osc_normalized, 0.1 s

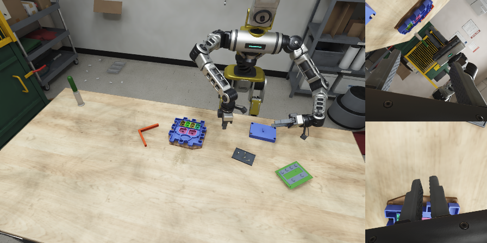R 538 -131 124, 0 1 -100, 98 18 1, 11. L 508 136 156, 12 -97 -20, 55 -11 83, 70. Base. Camera 1384 -214 983, -69 -12 -71, -17 99 0

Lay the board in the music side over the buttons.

[0.000, 0.000, 0.000, 0.000, 0.000, 0.000, 0.79, 0.070, 0.118, -0.037, 0.049, -0.046, 0.091, -0.27, 0.000, 0.000, 0.000]
